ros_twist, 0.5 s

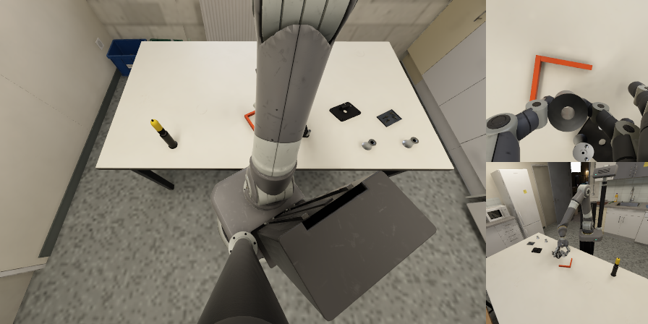R 418 -247 127, 19 -2 -98, 10 -99 4, 27, tips 0 -26 175, 30 94 176, 0 23 178, -30 94 176. Base. Head -30 68. Camera -11 128 764, 32 -19 -93, -50 -87 0

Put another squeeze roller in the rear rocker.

twist: {linear: {x: -0.102, y: -0.156, z: -0.008}, angular: {x: 0.00, y: 0.00, z: 0.33}}
gripper: {position: 0.012}
thumb: {thumb_x: 0.000, thumb_y: 0.000, thumb_z: 0.000}
index: {index_x: 0.000, index_y: 0.000, index_z: 0.000}
middle: {middle_x: 0.000, middle_y: 0.000, middle_z: 0.000}
ring: {ring_x: 0.000, ring_y: 0.000, ring_z: 0.000}
cmd_vel: {linear: {x: 0.000, y: 0.000}, angular: {z: 0.000}}
head: {pan: 0.00, tilt: 0.00}
